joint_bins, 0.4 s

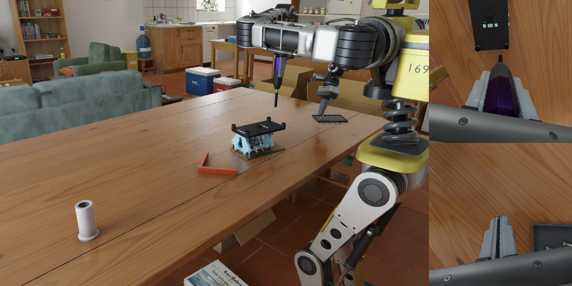R joints 72 75 -103 83 -61 59 -60, 389 -392 63, 0 43 -90, 80 -54 -26, 2. L joints 92 4 -82 83 -89 99 -41, 421 -54 284, 1 1 -100, 86 -51 0, 32. Torso joints 438. Base. Camera -271 1029 520, 63 -67 -38, -73 -69 1

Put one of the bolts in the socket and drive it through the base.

120 115 132 134 179 122 81 0 128 128 128 128 128 128 128 51 128 128 128 128
